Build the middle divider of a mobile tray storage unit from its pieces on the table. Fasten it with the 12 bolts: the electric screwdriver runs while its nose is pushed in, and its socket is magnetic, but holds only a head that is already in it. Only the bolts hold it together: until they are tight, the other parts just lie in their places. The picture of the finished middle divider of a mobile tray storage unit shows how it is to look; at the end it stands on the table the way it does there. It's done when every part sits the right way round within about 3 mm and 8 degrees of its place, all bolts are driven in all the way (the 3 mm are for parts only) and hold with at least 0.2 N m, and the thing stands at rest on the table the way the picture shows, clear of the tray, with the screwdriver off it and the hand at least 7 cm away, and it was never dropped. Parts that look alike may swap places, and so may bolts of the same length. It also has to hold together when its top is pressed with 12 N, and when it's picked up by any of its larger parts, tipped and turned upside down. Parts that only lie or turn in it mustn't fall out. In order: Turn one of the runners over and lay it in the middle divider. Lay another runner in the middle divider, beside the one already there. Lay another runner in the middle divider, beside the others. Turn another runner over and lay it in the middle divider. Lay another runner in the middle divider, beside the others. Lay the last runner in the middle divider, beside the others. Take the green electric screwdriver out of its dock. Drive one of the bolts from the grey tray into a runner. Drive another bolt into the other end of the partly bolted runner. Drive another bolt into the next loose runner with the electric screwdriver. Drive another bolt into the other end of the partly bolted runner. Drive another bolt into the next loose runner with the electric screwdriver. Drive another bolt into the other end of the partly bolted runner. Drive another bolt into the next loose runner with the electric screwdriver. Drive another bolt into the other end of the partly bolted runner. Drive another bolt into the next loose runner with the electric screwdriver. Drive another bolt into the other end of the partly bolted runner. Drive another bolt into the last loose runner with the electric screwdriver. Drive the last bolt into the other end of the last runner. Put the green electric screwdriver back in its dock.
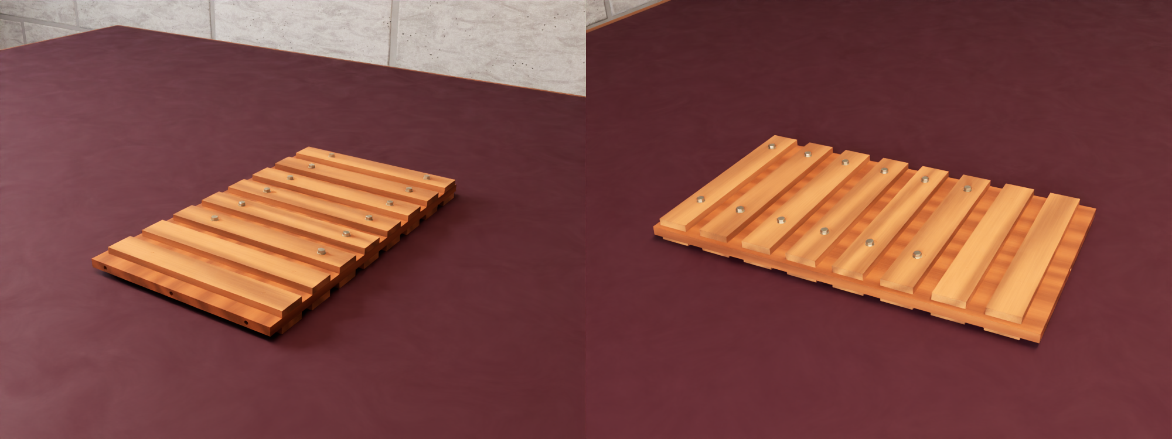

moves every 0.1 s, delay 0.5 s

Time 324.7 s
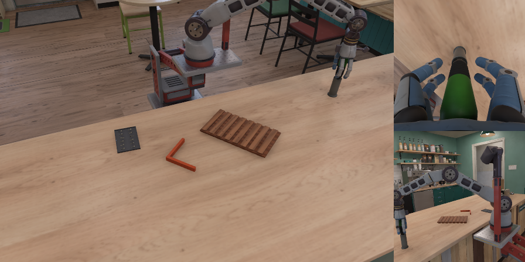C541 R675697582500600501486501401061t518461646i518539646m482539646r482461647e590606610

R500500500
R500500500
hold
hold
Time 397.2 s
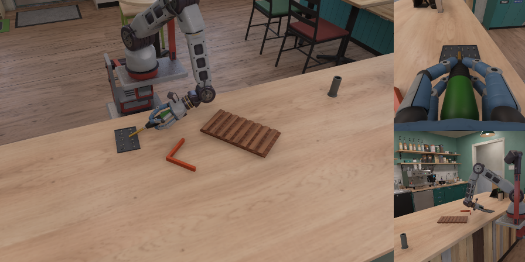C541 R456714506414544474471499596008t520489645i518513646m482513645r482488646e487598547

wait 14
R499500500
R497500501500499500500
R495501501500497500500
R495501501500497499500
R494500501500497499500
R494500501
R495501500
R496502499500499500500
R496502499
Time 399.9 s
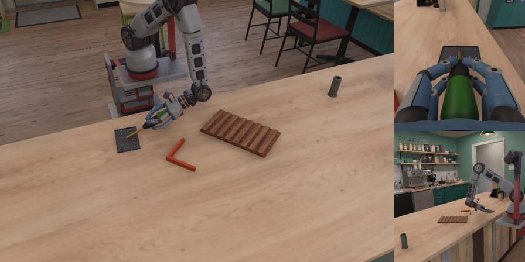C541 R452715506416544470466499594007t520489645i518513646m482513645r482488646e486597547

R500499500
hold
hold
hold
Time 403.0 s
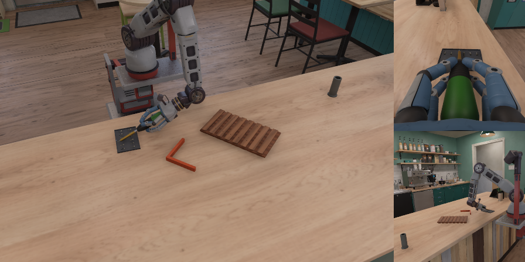C541 R447716504416545470465499594007t520489645i518513646m482513645r482488646e482597544

R500499500
hold
hold
hold
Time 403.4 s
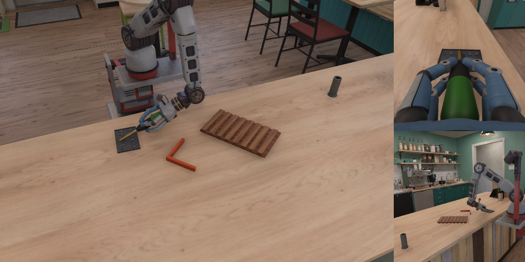C541 R446716504416545470466499594007t520489645i518513646m482513645r482488646e482597544

hold
hold
hold
hold
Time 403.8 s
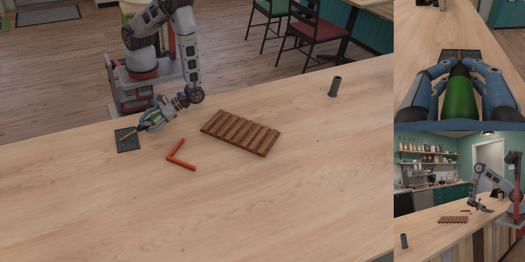C541 R446716504416545470465499594007t520489645i518513646m482513645r482488646e482597544

hold
R501500500
hold
R502500499497502499500
R502499498492506497500
R501500496489509496500
R501500496488510495500
R501500496491508496500
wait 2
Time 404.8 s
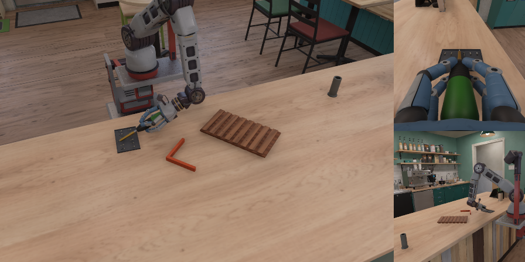C541 R446716503416545470468502595007t520489645i518513646m482513645r482488646e482597543

R499499500500500500500
hold
hold
R499499500
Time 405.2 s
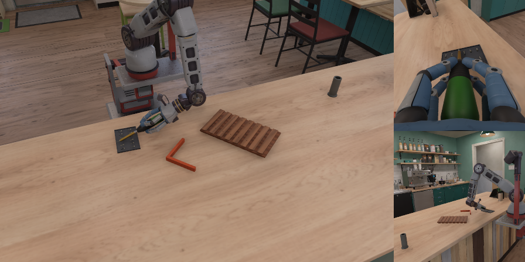C541 R447716502415545474480518596007t520490645i518513646m482513645r482488646e482598542

hold
R499500499
R498500499
R500499500
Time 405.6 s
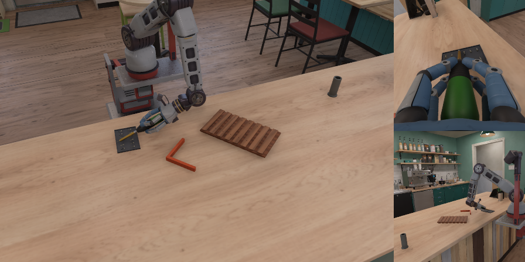C541 R447716502415545474480518596007t520490645i518513646m482513645r482488646e482598542

hold
R500500500
hold
hold
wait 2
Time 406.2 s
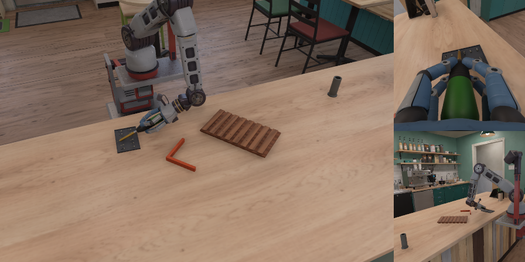C541 R447716502415545474480518596007t520490645i518513646m482513645r482488646e482598542

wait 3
R501500500
R501500500499500499500
R501500500494503498500
R500499500490505497500
R500500500488506496500
R500499500489505496500
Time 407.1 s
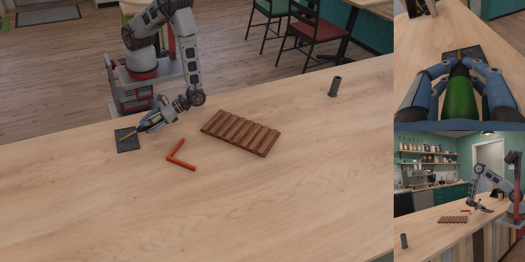C541 R447716502415545474480518596007t520490645i518513646m482513645r482488646e482598542

R500499500493503497500
R500499500503499500500
R500500500
hold
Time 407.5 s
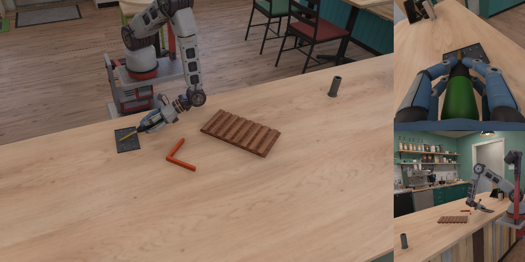C541 R447716502414545474485528595007t520490645i518513646m482513645r482488646e482599542

hold
hold
hold
hold
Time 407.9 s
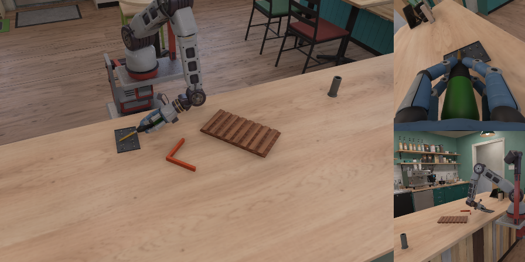C541 R447716502415545474488532594007t520490645i518513646m482513645r482488646e482598542

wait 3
R501499501
R502499500497501499500
R501500500493503498500
R500500499489505496500
R500500499488506496500
R500500499490506496500
hold
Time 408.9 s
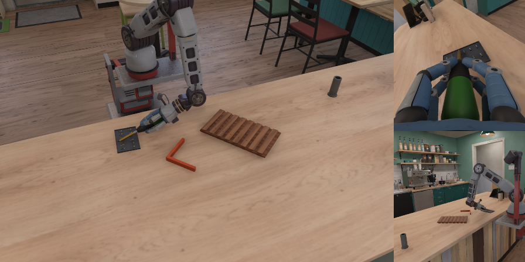C541 R447716502415545474488532594007t520490645i518513646m482513645r482488646e482598542

hold
R499500500
hold
R500499500
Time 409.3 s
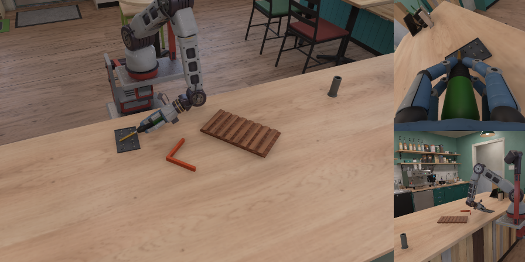C541 R447716502415544473496546588007t520490645i518513646m482513645r482488646e482599542

hold
hold
hold
hold
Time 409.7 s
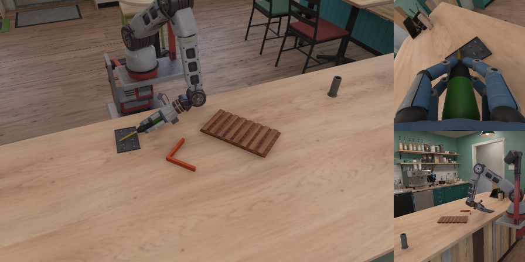C541 R447716502415545473498549587007t520490645i518513646m482513645r482488646e482599542

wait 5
R501500500
R502500501499500500500
R501500501495502498500
R500500500491505497500
R500500500488506496500
R500500500488506496500
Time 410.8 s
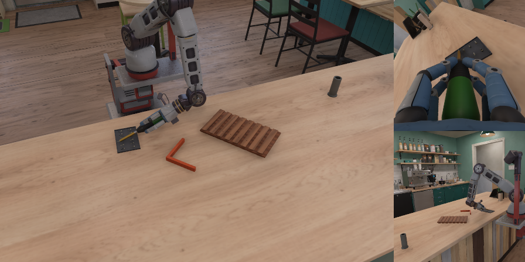C541 R447716502415545474499549587007t520490645i518513646m482513645r482488646e482599542

R500499500492504497500
hold
R499500500
hold
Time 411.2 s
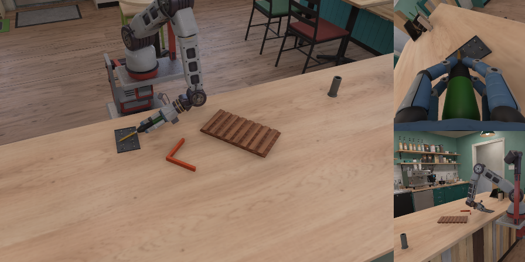C541 R447716502415545473502555584007t520490645i518513646m482513645r482488646e482599542

R499500500
hold
R499499499
hold
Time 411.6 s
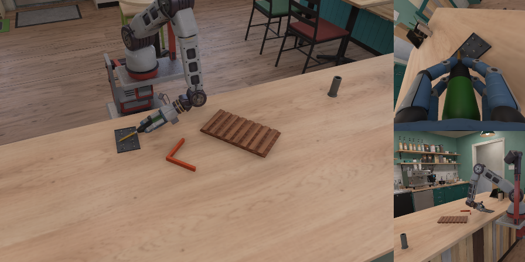C541 R447716502414544473509564576007t520490645i518513646m482513645r482488646e482599542

R500499500
hold
hold
R500500500
hold
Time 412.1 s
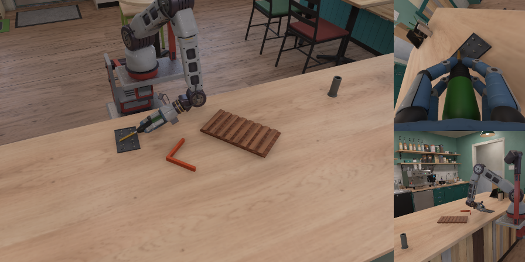C541 R447716502414544473509564576007t520490645i518513646m482513645r482488646e482599542

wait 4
R500499500
R500498500
R499497500
R499496500
R499496500
R501496500
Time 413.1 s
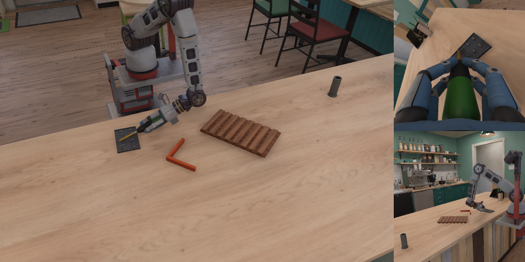C541 R447716502414544473509564576007t520490645i518513646m482513645r482488646e482599542

R504497501
R507498502
R509499503
R511499503
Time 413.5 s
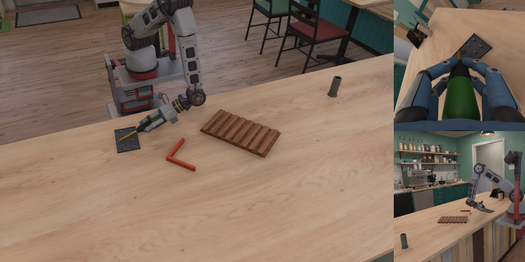C541 R447715502415545473509564576007t520490645i518513646m482513645r482488646e482598542

R511500503
hold
hold
R500499500
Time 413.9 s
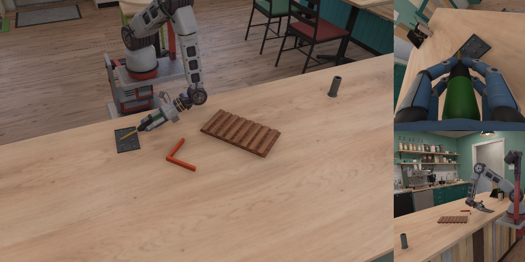C541 R448715502415545473509564576007t520490645i518513646m482513645r482488646e482598543

hold
hold
hold
hold
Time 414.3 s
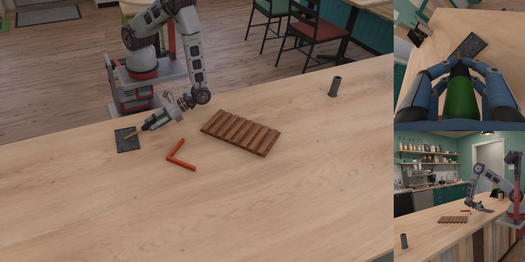C541 R452715503415545473509564576007t520490645i518513646m482513645r482488646e484598545

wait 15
R501498500
R501495500
R501493500499500499500
R499492500497502496500
R497491499495504493500
R494489498492506489500
R492487497490509485500
R489484496488512482500
R487483495486514480500
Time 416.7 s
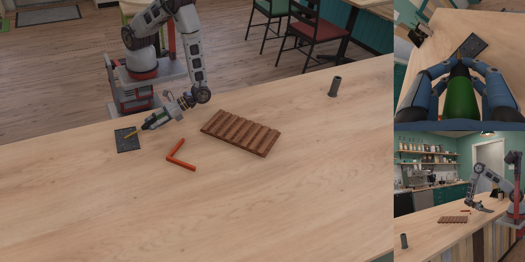C541 R452713503415545473509564576007t520490645i518513646m482513645r482488646e484597545

R485482494485516478500
R483483495486518477500
R482484495487520477500
R481485494489521478500
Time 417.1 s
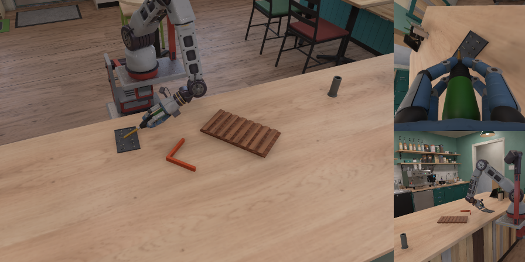C541 R450709502420555475526569567007t520490645i518513646m482513645r482488646e477589548

R480486493490521478500
R480487494491522478500
R479488494493524479500
R478490493495524479500
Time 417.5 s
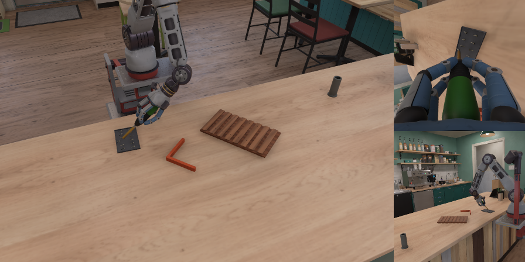C541 R444703500435573478561567542007t520490645i518513646m482513645r482488646e461576555

R477492493496525480500
R477493493497525481500
R478495494498523483500
R480496495500520485500
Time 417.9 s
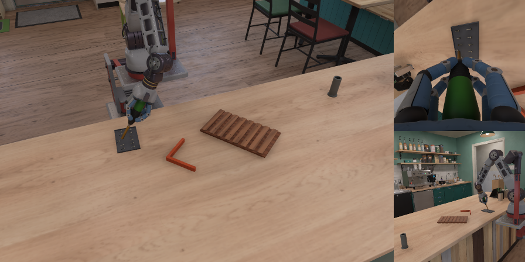C541 R437698498455588484588546509007t520490645i518513646m482513645r482488646e446568563

R484498496501517488500
R488499496501513490500
R492500497501509493500
R494500498501507496500
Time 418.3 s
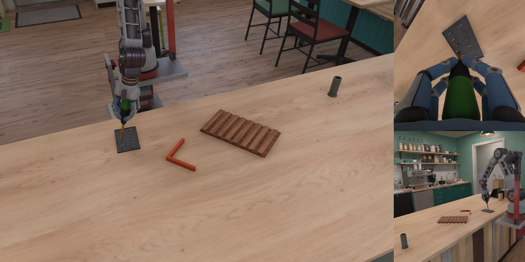C541 R428695495478597490595518473007t520490645i518513646m482513645r482488646e435566566

R496500499500505498500
R498499500500503498500
hold
hold
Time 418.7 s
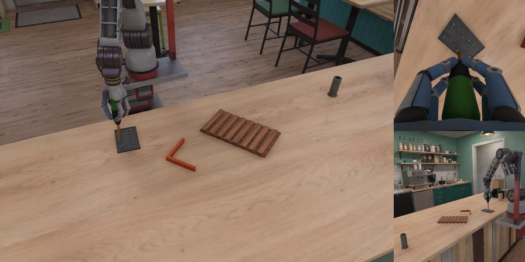C541 R421694493495600494586501450007t520490645i518513646m482512645r482488646e428566564

hold
hold
hold
hold
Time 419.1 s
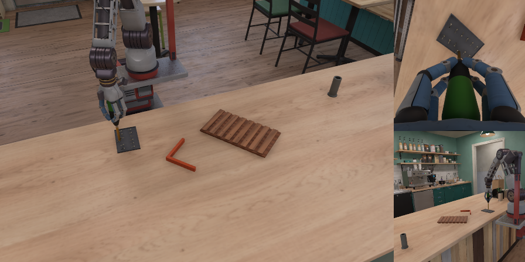C541 R420695492499600495582498443007t520490645i518513646m482512645r482488646e426567563

hold
R499499500
hold
hold
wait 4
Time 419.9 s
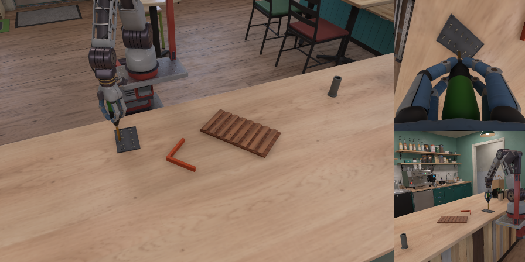C541 R419695492500600495582498443007t520490645i518513646m482512645r482488646e426567563

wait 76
R500500501501501500500
R499500503501503500500
R498501503
R498501503
R499502502
R499501501
R499501500
R500501500
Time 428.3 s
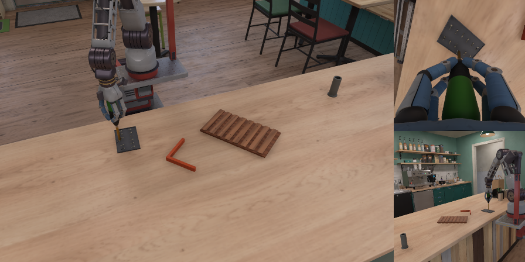C541 R419695493500600496581498441007t520490645i518513646m482512645r482488646e426567563

R500501500
R500501500
R500501500
R500502500
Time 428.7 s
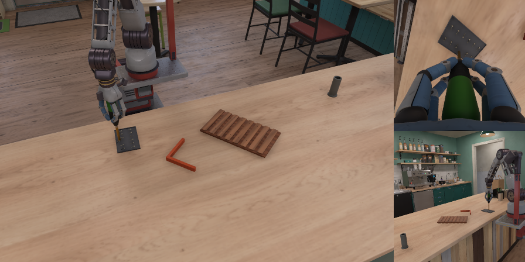C541 R419696493500600496581498441007t520490645i518513646m482512645r482488646e425567563

R500499500
hold
hold
hold
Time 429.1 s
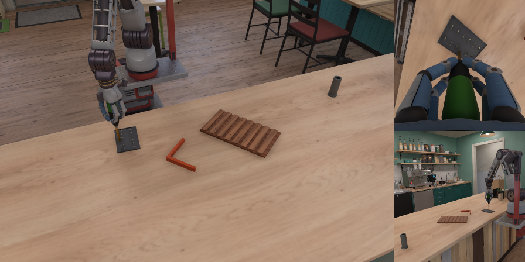C541 R418697493499600496581498441007t520490645i518513646m482512645r482488646e425567562

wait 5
R501500500500501500500
R504500501500503500500
R507500503500505500500
R508500504500506500500
R507500503500506500500
R503500501500504500500
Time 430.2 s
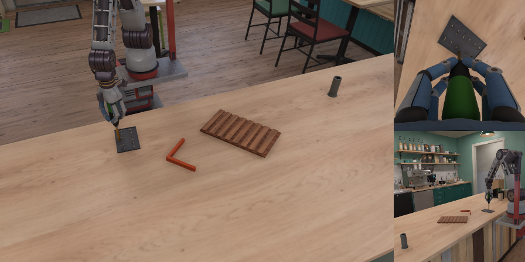C541 R419697493500600496581498441007t520490645i518513646m482512645r482488646e425568562

R499500500
hold
hold
hold
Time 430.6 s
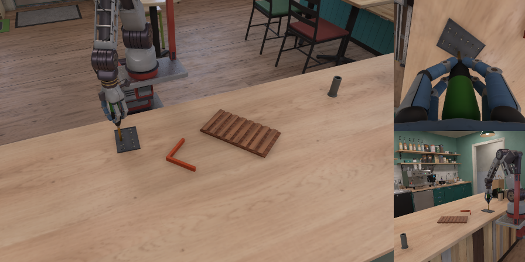C541 R421697494499600496577498436007t520490645i518513646m482512645r482488646e426567563

hold
hold
hold
hold
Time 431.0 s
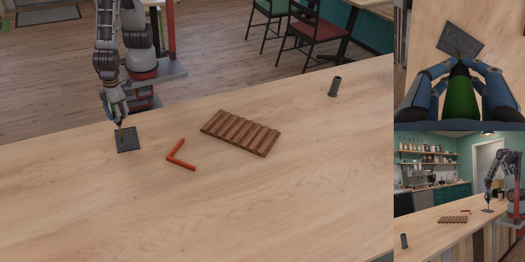C541 R421697495499600496574498433007t520490645i518513646m482512645r482488646e427567563

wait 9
R500498500
R500497500
R500495500
R500495499
R502495500500497502500
R504497501500493503500
R507497502500489505500
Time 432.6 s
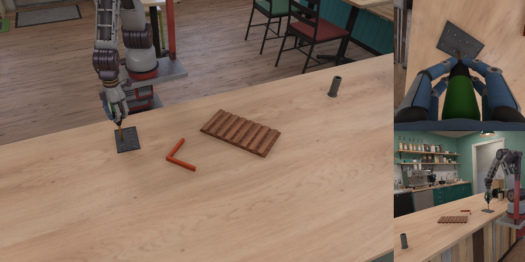C541 R421697495499600496574498433007t520490645i518513646m482512645r482488646e427567563

R510498502499485507500
R513498503499480509500
R515499504501477511500
R517500505502475512500
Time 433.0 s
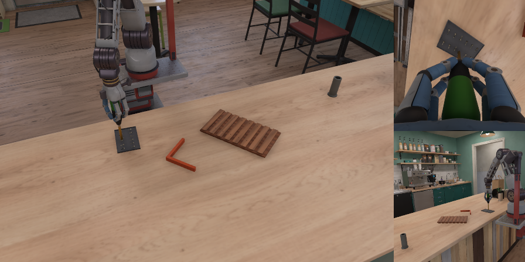C541 R422696495497600496577499436007t520490645i518513646m482512645r482488646e427567564

R518501504503473513500
R517502504504473514500
R517503505505473514500
R517504505506473514500
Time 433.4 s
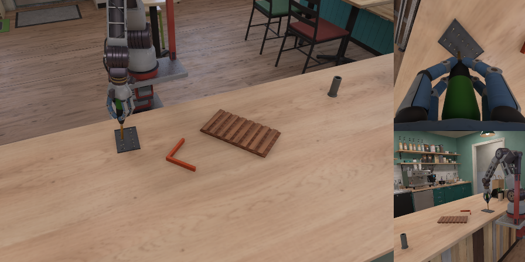C541 R426695496488599493590508456007t520490645i518513646m482512645r482488646e431566566

R517504504507474515500
R516505504508475515500
R516506505509475515500
R515507505511475515500
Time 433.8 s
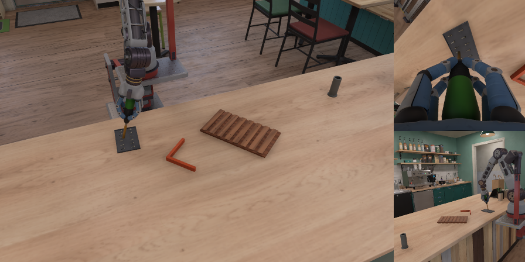C541 R433696498471595490596528494007t520490645i518513646m482512645r482488646e437566566

R515508505512476516500
R514508504512477516500
R514508504513478516500
R513509504515479516500
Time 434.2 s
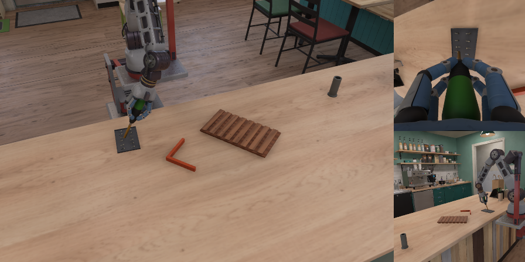C541 R439698500456589486582546533007t520490645i518513646m482512645r482488646e446568563

R513510504516479517500
R512510504516480517500
R513510504517481517500
R512511504518482517500
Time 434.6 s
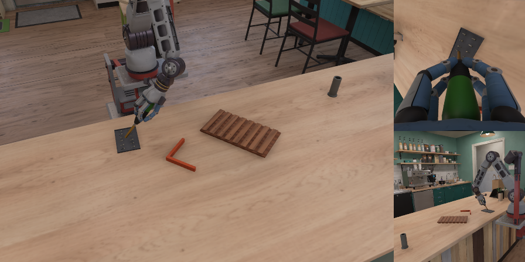C541 R444702501441579482552554566007t520490645i518513646m482512645r482489646e456573559

R511512504518483517500
R510511503517485516500
R509510503517487514500
R507508503514489512500
